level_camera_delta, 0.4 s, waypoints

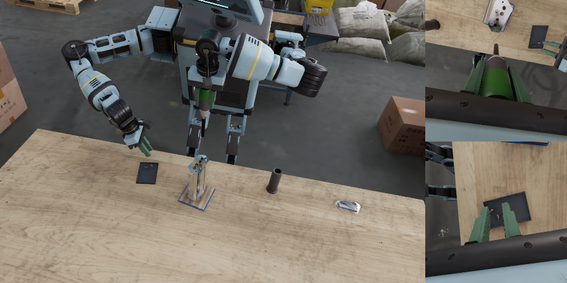R -183 891 899, 44 90 -1, -3 1 -100, 21. L 23 620 863, 0 100 0, -98 0 21, 36. Base. Camera 1007, 5 67 74, 100 -8 0

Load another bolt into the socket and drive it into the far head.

R480527509502509540507 L500499500500500500491 B500500500
